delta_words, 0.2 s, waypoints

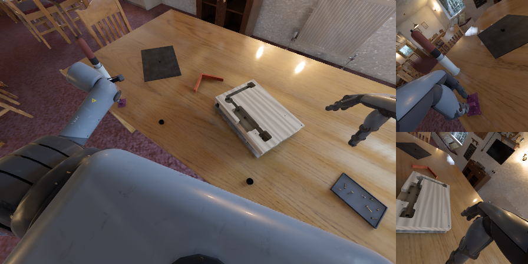R 424 336 205, -1 100 -1, 2 1 100, 96, tips 17 -13 122, 29 106 123, 6 107 125, -18 107 121. L -383 480 435, 0 100 0, 53 0 -85, 2, tips 17 -33 123, 25 -60 125, 6 -44 75, -13 -40 67. Base. Head 21 62. Camera 530, 0 88 47, 100 0 0

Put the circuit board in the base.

R away 1t500500500i500500500m500500500r500500500 L left 2 down 16 away 2 tipaway 0 close 2t501492498i499508497m500500497r500500498 B500500500
